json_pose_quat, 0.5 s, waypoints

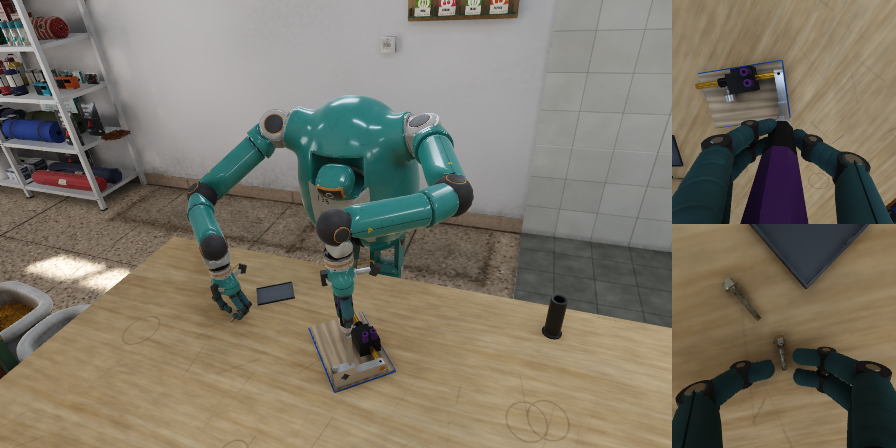R 465 -216 18, 1 4 -100, 15 99 4, 17, tips 0 -18 129, 12 16 131, -12 16 131. L 566 191 215, -1 2 -100, 87 50 0, 16, tips 0 16 145, 12 -16 146, -12 -19 146. Base. Camera 1220 502 906, -77 -37 -53, -38 92 -9
{"right": {"position": [0.465, -0.216, 0.018], "rotation": [0.003, 0.073, 0.997, 0.019], "gripper": 0.017, "thumb": [0.000, -0.018, 0.129], "index": [0.012, 0.016, 0.131], "middle": [-0.012, 0.016, 0.131]}, "left": {"position": [0.566, 0.191, 0.215], "rotation": [0.010, -0.501, -0.865, -0.007], "gripper": 0.016, "thumb": [0.000, 0.016, 0.145], "index": [0.012, -0.016, 0.146], "middle": [-0.012, -0.019, 0.146]}, "base": [0.000, 0.000, 0.000]}

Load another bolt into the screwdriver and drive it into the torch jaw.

{"right": {"position": [0.465, -0.217, 0.018], "thumb": [0.000, -0.017, 0.129]}, "left": {"position": [0.565, 0.190, 0.208], "gripper": 0.001, "thumb": [0.000, -0.012, 0.129], "index": [0.012, 0.010, 0.134], "middle": [-0.012, 0.007, 0.134]}}
